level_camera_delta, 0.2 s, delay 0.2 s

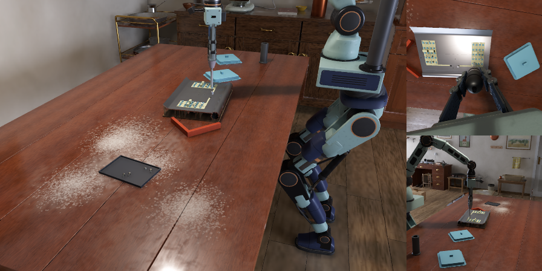R 34 374 1339, 0 100 0, -6 0 100, 36. Base. Camera 554, 0 49 87, 100 0 0

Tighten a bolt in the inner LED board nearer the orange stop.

R500505500501500500464
